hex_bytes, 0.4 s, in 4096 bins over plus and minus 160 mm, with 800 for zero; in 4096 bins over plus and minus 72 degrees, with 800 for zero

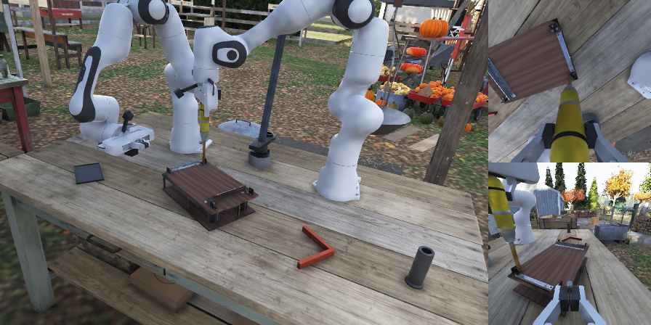R -315 481 1087, 89 0 -45, -45 0 -89, 2. L -113 363 1160, 0 100 -1, -35 1 94, 33. Camera 648, 3 43 90, 100 -8 0

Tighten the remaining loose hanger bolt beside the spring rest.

800800800800800800FFF7F97FD83E800800800FFF
